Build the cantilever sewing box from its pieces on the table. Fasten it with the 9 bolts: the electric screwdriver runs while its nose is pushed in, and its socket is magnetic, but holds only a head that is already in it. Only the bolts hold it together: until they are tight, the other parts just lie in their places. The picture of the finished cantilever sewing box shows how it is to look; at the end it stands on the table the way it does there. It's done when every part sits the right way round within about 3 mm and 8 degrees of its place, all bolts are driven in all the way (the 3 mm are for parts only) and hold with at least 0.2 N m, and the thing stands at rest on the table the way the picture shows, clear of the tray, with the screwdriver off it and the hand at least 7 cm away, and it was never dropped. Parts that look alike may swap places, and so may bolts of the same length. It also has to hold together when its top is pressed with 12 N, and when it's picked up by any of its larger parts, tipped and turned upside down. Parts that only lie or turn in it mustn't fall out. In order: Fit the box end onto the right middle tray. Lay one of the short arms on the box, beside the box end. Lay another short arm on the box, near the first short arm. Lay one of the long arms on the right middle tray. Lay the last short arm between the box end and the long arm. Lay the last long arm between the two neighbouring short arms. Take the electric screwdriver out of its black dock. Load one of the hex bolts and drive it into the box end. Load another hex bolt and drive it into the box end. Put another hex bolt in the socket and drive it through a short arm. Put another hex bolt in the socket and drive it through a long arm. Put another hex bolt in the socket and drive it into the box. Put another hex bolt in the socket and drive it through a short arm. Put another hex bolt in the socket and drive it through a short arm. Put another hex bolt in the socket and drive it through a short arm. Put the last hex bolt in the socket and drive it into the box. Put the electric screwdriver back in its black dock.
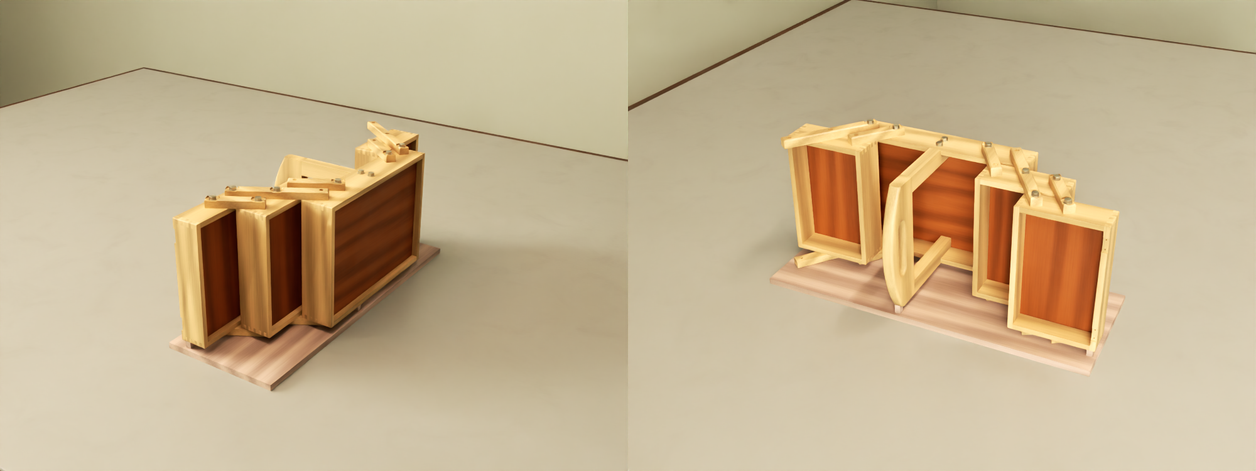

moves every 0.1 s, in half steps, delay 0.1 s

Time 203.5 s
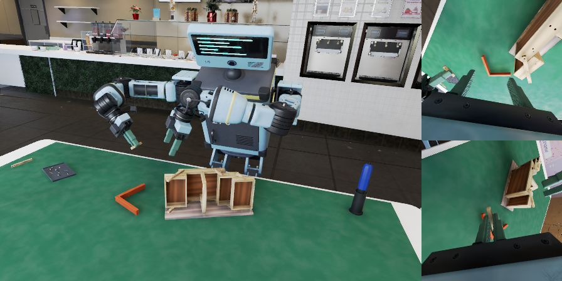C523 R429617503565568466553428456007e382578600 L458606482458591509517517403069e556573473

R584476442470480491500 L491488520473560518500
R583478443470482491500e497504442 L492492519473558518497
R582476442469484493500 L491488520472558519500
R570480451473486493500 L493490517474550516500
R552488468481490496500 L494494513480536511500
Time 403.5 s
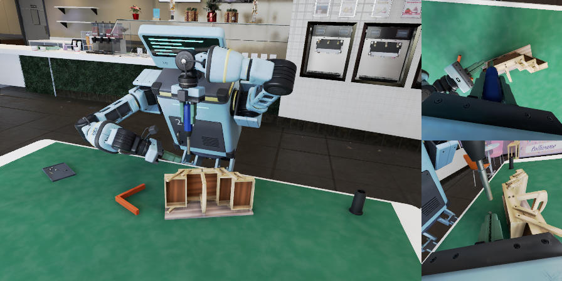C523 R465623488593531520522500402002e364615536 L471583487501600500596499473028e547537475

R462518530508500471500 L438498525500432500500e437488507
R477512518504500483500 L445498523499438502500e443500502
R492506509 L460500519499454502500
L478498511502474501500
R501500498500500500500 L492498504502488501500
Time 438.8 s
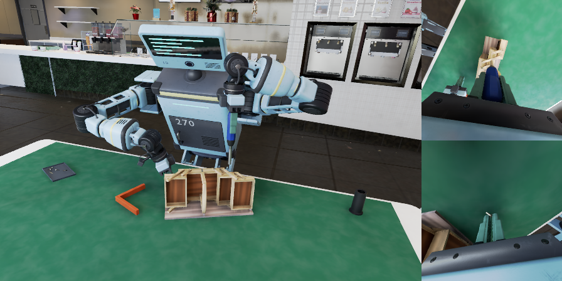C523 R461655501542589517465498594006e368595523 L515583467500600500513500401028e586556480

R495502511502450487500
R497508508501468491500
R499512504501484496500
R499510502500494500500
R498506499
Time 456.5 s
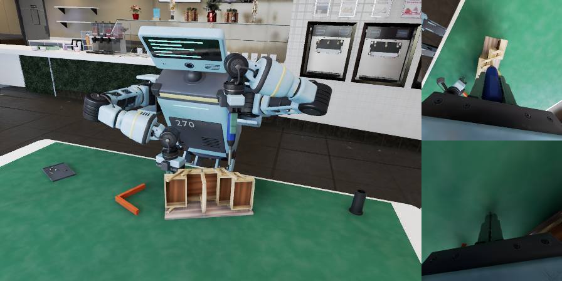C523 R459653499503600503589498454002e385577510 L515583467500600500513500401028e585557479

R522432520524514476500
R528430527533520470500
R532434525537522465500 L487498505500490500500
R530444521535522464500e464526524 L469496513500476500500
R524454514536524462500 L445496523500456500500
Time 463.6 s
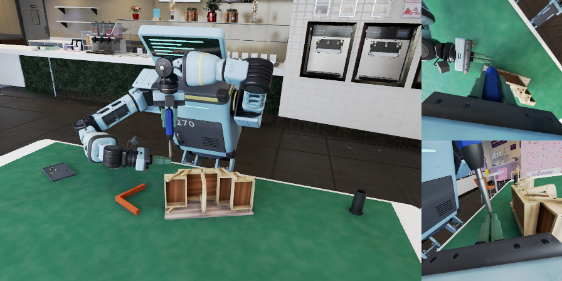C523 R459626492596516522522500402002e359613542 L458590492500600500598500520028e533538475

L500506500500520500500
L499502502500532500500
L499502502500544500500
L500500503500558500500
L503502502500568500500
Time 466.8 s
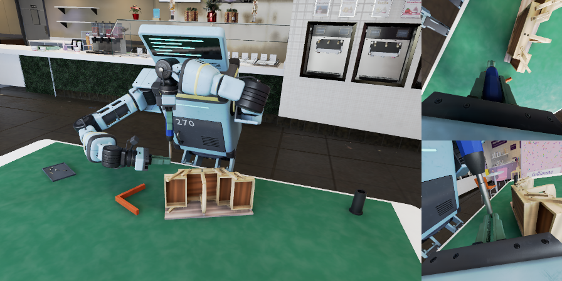C523 R454626491596517522522498403008e358612543 L459589492500600500512500401028e530552469

R427508493465492508500 L511452495e517452517
R417514493450488512500 L532456486e538462512
R415520492441484515500 L559474475
R417526493435478516500 L578490464
R417528493435474516500 L585494459e586512496
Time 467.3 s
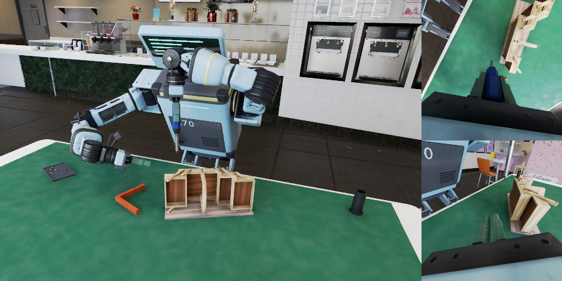C523 R432631489590539521539454420008e352608549 L472582486500600500513500401028e543547470

R416528495437472517500 L586498460
R417524496439470518500e484478516 L588500461e592504511
R415524497441466518500 L586500460e593500521
R415524497441462518500 L585498459
R410522503444460517500 L583500461
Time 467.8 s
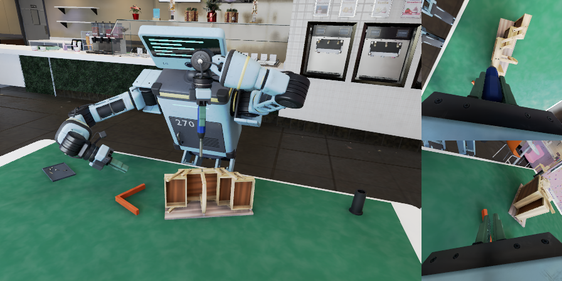C523 R409638488576563517565430471008e348604553 L496582475500600500512500401028e567550473

R406512513447458519500e482476529 L580498463e571520520
R402510522450454519500 L577498466
R400508528453452518500 L573500468
R399508530456452521500 L556504476
R400504528459450520500 L530506485
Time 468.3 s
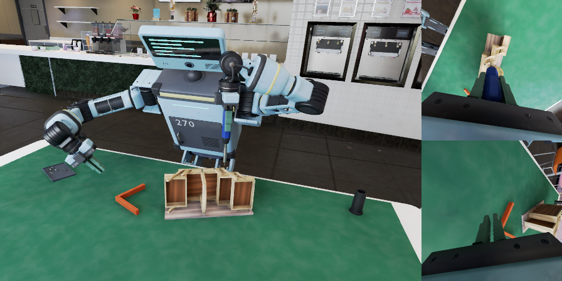C523 R382640495556582513576443532008e343599563 L514583467500600500512500401028e584556479

R401504531462448520500e486474541 L512504494
R398504531464446521500
R399502530467446523500
R401504531470444523500
R404506536474442523500 L500498500
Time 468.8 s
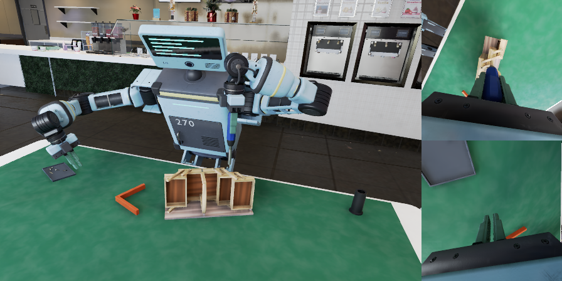C523 R357641502535593508558471576008e340593575 L515583466500600500512500401028e585557479

R410512545477442523500
R419516553480440525500
R425518562482440526500
R430524566486442524500
R433528561488444524500
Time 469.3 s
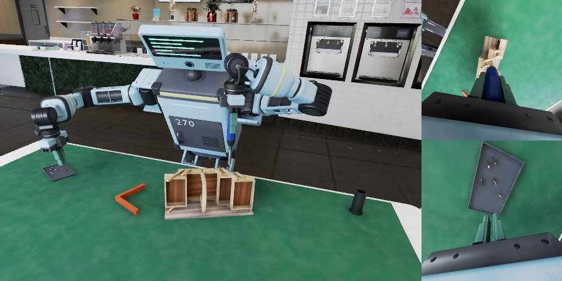C523 R333646519508600503506497600008e339587592 L515583466500600500513500401028e585557479

R448530547492456519500
R472526527495476511500
R488520511498490506500
hold
hold
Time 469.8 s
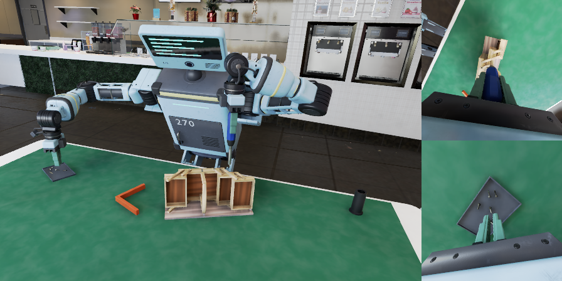C523 R327651524500600500489500599008e340584599 L515583466500600500513500401028e585557479

hold
hold
hold
hold
hold
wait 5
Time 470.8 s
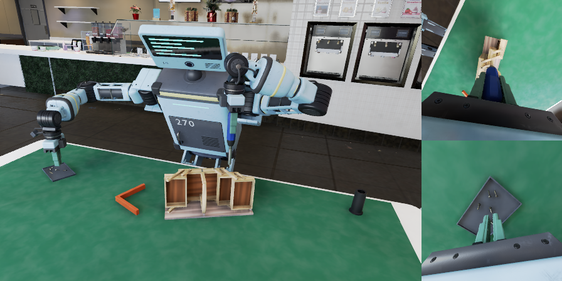C523 R327651524500600500490500599008e340584599 L515583466500600500513500401028e585557479

hold
hold
hold
hold
hold
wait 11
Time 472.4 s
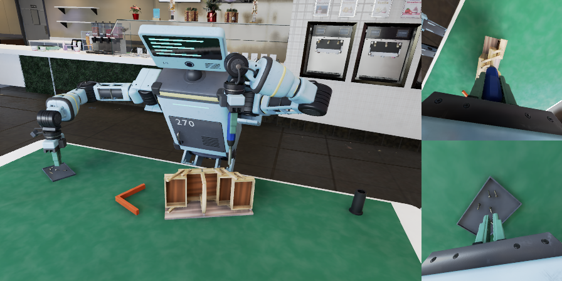C523 R327651524500600500490500599008e340584599 L515583466500600500513500401028e585557479

hold
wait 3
R500502500 L500500500
R499514502 L500508500
R497526500 L500516500
R498528499 L500518500
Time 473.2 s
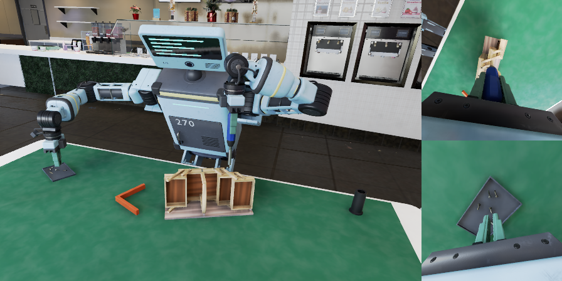C523 R327653524500600500490500599008e340584599 L515585466500600500512500401028e586558479

R500526500 L500518500
R500518503 L500514503
R500510500 L500506503
R500506500 L500502500
L498504499
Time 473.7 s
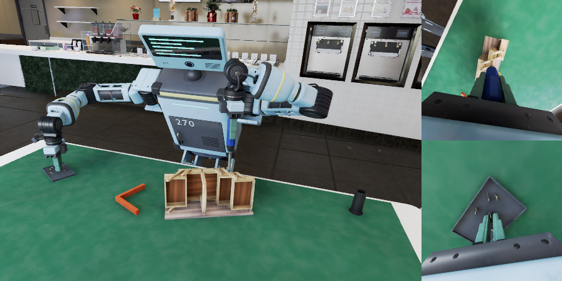C523 R327658524500600500490500599008e340585598 L515588467500600500513500401028e586559479

L500504500
L500502500
hold
hold
hold
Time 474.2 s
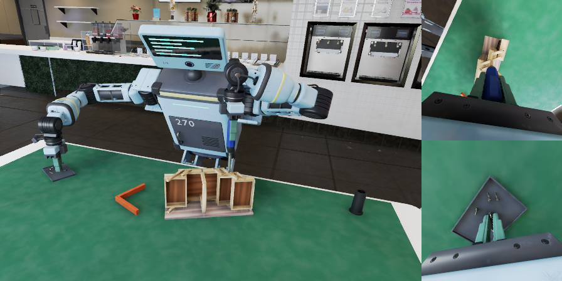C523 R327658524500600500490500599008e340585598 L515589466500600500513500401028e586560479

hold
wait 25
R500504500501500498492 L499500502
L499504502
L500508500
L500510500
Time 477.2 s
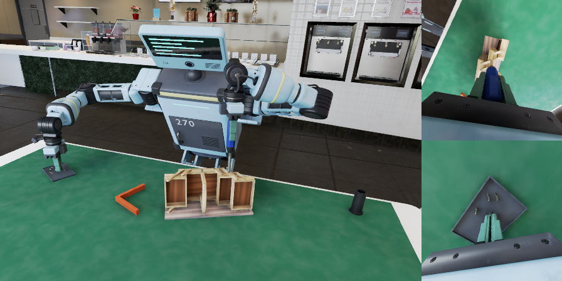C523 R327658524500600500490500599002e340586598 L515591467500600500512500401028e587560479

L500510500
L498512499
R502498501 L498512499
R502488501 L498512499
R509474497500504500500
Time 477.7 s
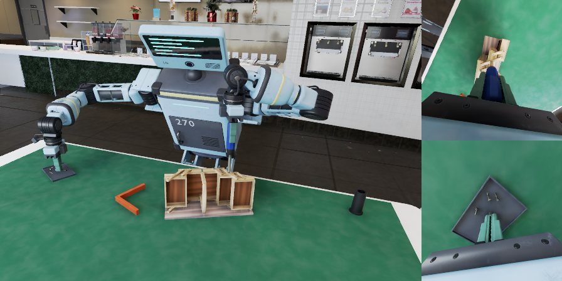C523 R327657524500600500490500599002e340585598 L515592467501600500513500401028e587561479

R531462487502518497500 L500510500
R556458478503532492500
R581464471505544489500
R595472469508552486500
R596474467508554486500e496510463
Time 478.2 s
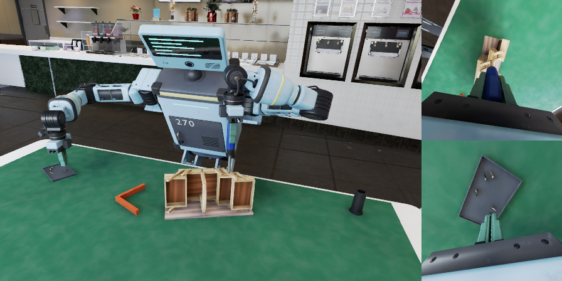C523 R344648518508600502522496598002e339587594 L515592467500600500513500401028e587561479

R596474467509554487500 L500510500500500500500e503498502
R598472468511554488500
R598474468514554488500
R596474467514554488500
R596472467514554488500
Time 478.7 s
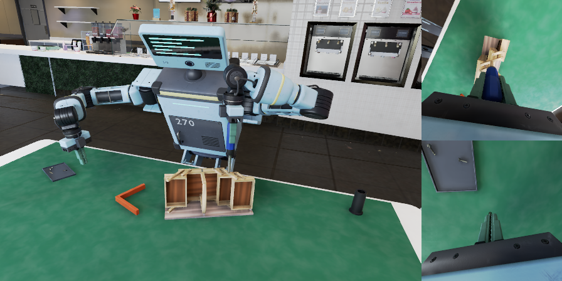C523 R370640510521598505565482574002e339590581 L515592467500600500513500401028e587560479

R598474468515552489500
R596474467518552488500
R596474467520552489500
R593476467520552489500
R595476469521552490500e518508432 L501510498
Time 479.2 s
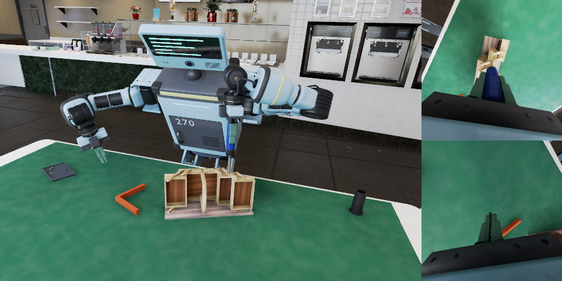C523 R394634502532594508587468536002e343595564 L515592467500600500513500401028e587560479

R597474470523550492500
R597472470524550490500
R596470467524550490500
R594472466526550491500
R594474466527548492500 L498510499
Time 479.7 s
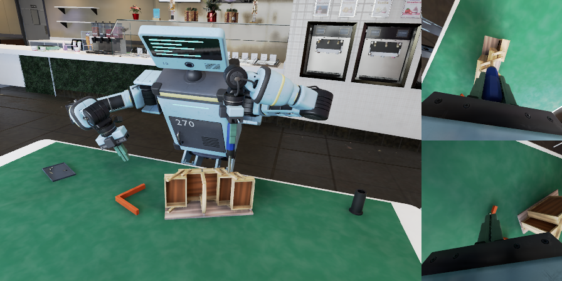C523 R422626493545589511588458480002e351597545 L515593467500600500513500401028e587561479

R593474467528548491500e540494435
R595474469530548492500
R596476467532548493500
R596480467533546491500 L501510498
R596484467533544491500
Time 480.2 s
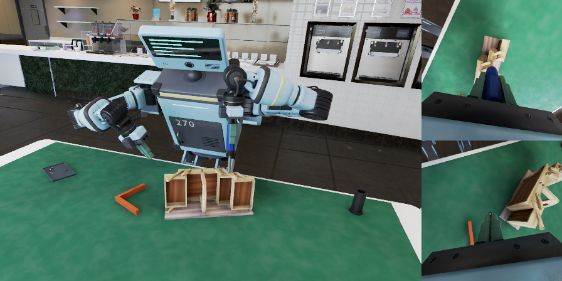C523 R449619484556582514566466433002e364596527 L515593467500600500513500401028e587561479

R596484467535544492500
R598484468536544494500e559492451
R595488469536542494500
R592490469535540495500
R580496473531534495500
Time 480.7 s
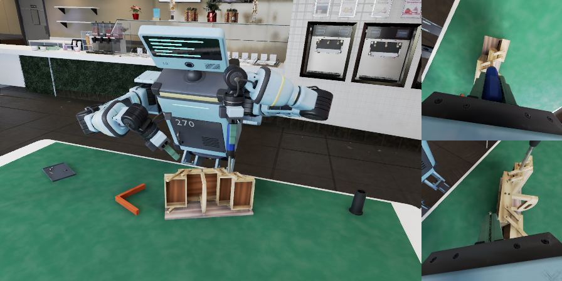C523 R472615477565574516536488407002e380595514 L515593467500600500513500401028e587561479

R557510484519522497500 L500510500
R536524494511512498500
R523530499
R516534501
R512528501
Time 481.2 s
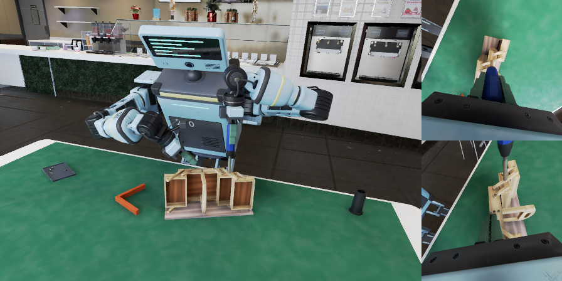C523 R485621474569571516522501402002e387599511 L515593467500600500513500401028e587561479

R506518502
R502510501
R500506500
L498510499
hold
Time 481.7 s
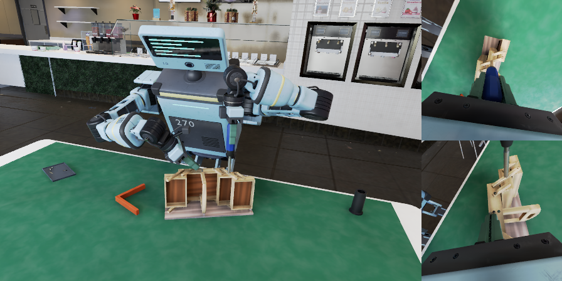C523 R486623475569571516522500402002e388600511 L515593467500600500514500401028e587561479

hold
hold
hold
hold
hold
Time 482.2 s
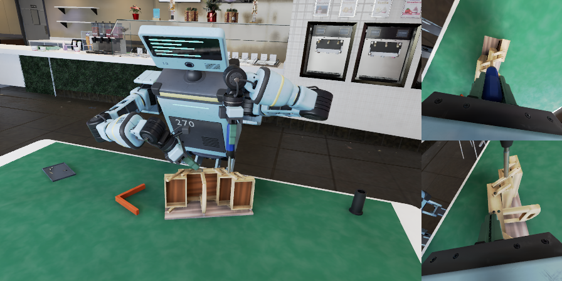C523 R486623475569571516522500402002e388600511 L515593467501600500513500401028e587561479

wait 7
L501506498
L501498498
L500490500
L498486499
L498476499
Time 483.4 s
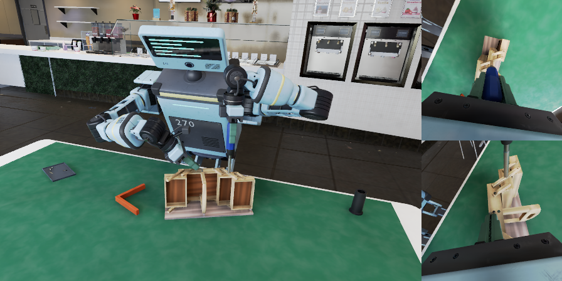C523 R486623475569571516522501402002e388600511 L515591467500600500513500401028e587561479

L497464500500498500500e493478503
R497496498e497490500 L485462507500488500500
R491482496 L464464516500468500500
R481468499500500497500 L442474528500450500500
R468464507501500491500 L424488535500436500500
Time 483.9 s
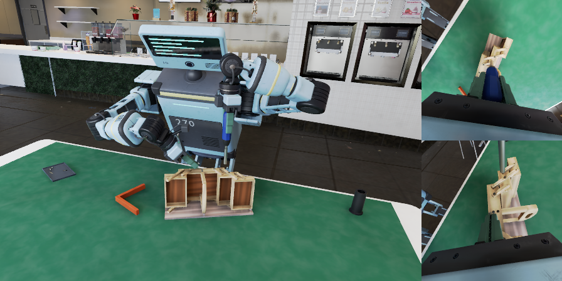C523 R484620474569570516522500402002e386598512 L508583470501600500534500406028e580553477

R456472518504500481500 L414496540500430500500
R448500532507500469500 L413498542500426500500
R446522543509500460500 L414498540500426500500e426454495
R444530546509500455500 L414498540500426500500
R442530548509500455500 L415498541499426502500
